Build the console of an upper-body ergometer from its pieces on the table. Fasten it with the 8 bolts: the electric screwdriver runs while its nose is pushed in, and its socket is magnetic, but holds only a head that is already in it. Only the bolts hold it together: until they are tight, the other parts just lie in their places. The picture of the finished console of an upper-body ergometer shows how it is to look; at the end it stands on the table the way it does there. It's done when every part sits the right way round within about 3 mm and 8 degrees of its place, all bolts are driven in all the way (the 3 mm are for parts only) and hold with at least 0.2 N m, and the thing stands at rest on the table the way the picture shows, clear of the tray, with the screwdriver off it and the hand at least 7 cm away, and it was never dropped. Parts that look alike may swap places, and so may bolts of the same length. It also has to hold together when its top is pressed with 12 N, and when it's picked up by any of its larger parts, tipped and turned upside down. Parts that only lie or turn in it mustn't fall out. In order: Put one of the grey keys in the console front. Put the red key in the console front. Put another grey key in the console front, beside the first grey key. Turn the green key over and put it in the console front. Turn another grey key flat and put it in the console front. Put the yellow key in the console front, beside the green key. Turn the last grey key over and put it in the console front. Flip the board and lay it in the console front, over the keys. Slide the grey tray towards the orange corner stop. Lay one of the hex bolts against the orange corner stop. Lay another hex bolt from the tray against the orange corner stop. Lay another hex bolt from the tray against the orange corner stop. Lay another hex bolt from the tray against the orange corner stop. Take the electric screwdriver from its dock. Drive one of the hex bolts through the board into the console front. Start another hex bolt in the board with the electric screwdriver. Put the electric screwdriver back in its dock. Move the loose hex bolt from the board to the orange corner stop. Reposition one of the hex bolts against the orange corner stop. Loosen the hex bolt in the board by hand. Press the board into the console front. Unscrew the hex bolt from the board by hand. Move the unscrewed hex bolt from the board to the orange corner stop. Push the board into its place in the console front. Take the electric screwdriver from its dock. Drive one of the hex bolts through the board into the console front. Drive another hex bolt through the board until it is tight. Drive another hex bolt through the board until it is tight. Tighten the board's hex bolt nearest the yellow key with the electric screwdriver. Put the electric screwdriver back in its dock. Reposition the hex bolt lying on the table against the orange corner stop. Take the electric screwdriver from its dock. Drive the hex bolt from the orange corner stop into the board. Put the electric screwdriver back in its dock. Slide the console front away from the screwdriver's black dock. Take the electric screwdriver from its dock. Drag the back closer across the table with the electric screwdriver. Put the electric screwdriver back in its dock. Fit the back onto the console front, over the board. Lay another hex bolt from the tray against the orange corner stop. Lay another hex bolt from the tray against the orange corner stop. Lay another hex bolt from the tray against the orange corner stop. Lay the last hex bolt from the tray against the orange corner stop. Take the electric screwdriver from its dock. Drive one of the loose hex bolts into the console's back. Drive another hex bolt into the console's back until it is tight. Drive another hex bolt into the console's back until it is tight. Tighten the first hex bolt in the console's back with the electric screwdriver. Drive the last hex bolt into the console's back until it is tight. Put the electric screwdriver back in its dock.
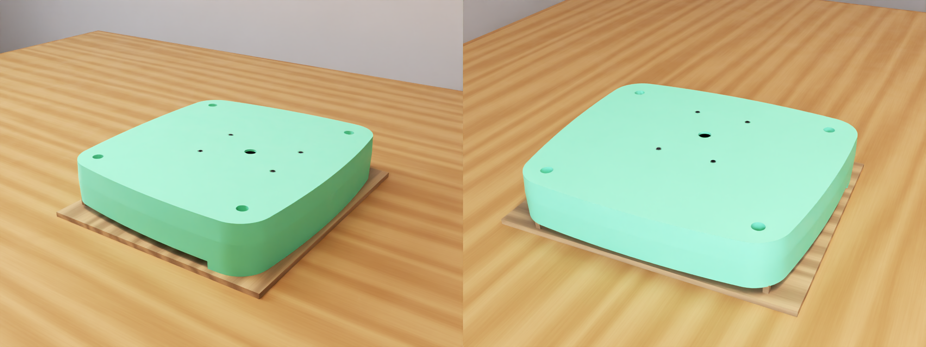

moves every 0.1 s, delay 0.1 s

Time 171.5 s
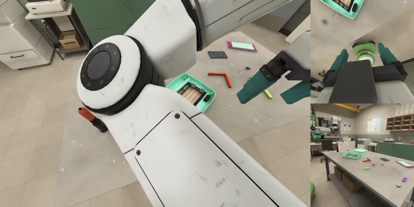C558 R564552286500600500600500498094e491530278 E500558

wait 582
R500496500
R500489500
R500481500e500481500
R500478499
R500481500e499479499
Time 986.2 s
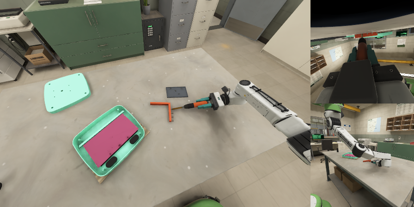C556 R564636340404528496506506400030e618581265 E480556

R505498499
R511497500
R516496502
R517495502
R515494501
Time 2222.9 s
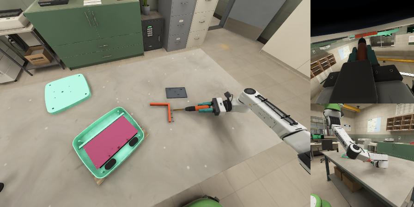C555 R568635335404528507493500400030e623581254 E480556

hold
hold
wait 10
R499500500
hold
R498500500
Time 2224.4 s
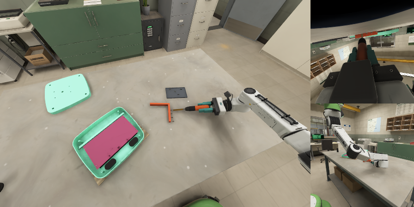C555 R568635335404528507493500400030e623581254 E480556

R498500499
R498500499
hold
hold
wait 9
R499500501
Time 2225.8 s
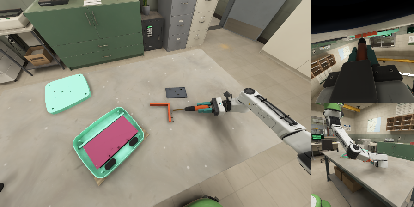C555 R567635335404528507493500400030e623581253 E480556

hold
hold
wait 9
R498499500
R495499500
R494500500
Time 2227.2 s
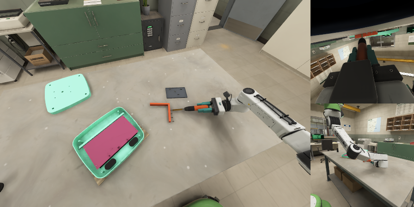C555 R567635335404528507493500400030e623581254 E480556

R494500500
hold
R498500500
hold
hold
hold
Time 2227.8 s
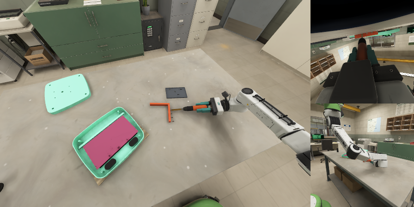C555 R565635335404528507493500400030e622581254 E480556

hold
R501499500
R505498499
R511496499
R517495499
R517495499
R515496499
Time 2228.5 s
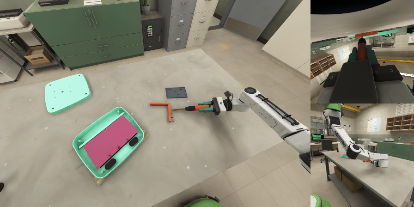C555 R569634335404529507493500400030e624580253 E480556

R510497499
hold
hold
hold
hold
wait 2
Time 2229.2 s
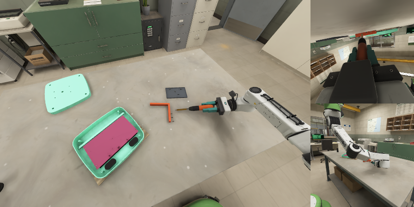C555 R573633334404529507493500400030e624579253 E480556

hold
hold
hold
hold
hold
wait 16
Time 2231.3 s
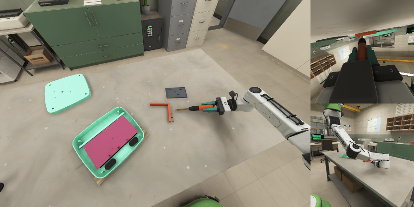C555 R573633334404529507493500400030e624579253 E480556

hold
hold
hold
hold
hold
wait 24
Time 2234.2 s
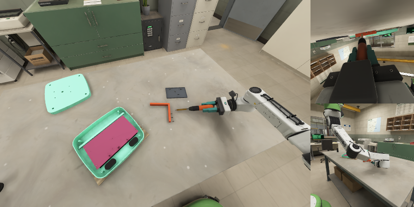C555 R573633334404529507493500400030e624579253 E480556

hold
hold
hold
hold
hold
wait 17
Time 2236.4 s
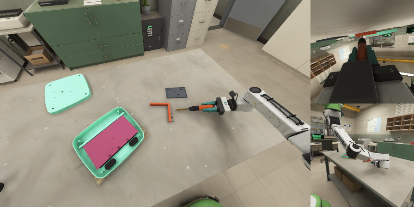C555 R573633334404529507493500400030e624579253 E480556

hold
hold
hold
hold
hold
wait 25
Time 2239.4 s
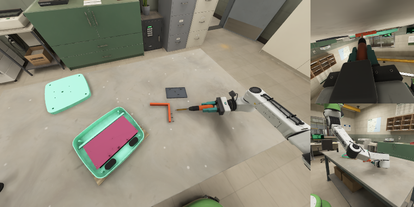C555 R573633334404529507493500400030e624579253 E480556

hold
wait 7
R500492500
R499482500
R493472500501499498500e514486493
R481466498503498495500
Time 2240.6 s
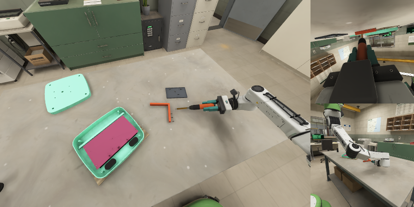C555 R572627334405530507493501400030e627577251 E480556

R472463496505497492500
R468463495506496491500
R466465495506496490500
R465466496506496490500e512470509
R464467496506496490500
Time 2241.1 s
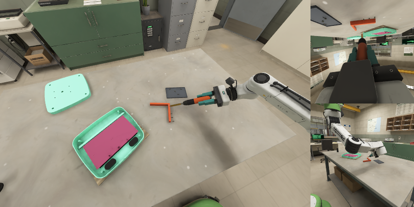C555 R555609332412546504501511401030e636564251 E480556

R462470497507495489500
R459475496507494489500
R457481495507494488500
R455486494507493487500
R452490495507492486500e484464547
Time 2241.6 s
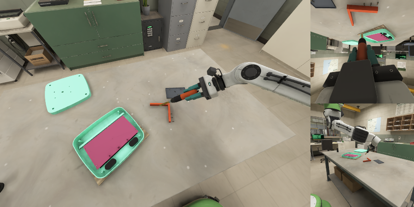C555 R536599330422563503513521403030e637550262 E480556

R452493495506492486500
R453494495506492486500
R454493495506492486500
R454494495506492486500
R454494496505491486500e450477545
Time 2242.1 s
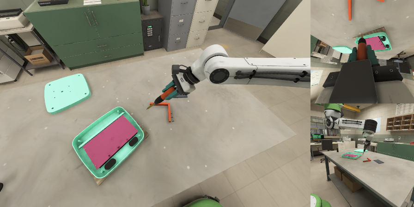C555 R509594328444583501535525410030e619531291 E480556

R453493496505491486500
R453492496504490486500
R455491495504490487500e436475533
R455491495503490487500
R455492495503490486500
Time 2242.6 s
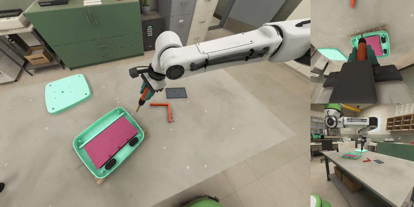C556 R481596326467594499557519420030e584523313 E480556

R454495495503490486500
R453493495503490486500e425484509
R455494494502489486500
R455495494501489486500
R465500496501492490500
